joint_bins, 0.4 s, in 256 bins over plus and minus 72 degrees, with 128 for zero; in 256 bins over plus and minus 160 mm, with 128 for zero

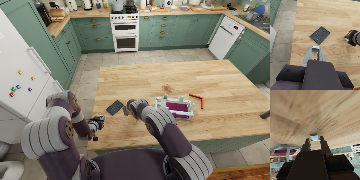R joints -27 78 33 43 -81 37 -41, 562 -82 26, 49 -41 -77, 64 77 -1, 36. L joints 15 33 66 93 -24 -61 -7, 436 208 141, 75 -17 -65, -22 -98 0, 22. Torso joints 822. Base. Camera 20 -5 934, 64 -6 -76, -9 -100 0

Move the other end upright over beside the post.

128 130 127 127 128 128 128 98 128 128 128 128 128 128 128 54 128 128 128 128
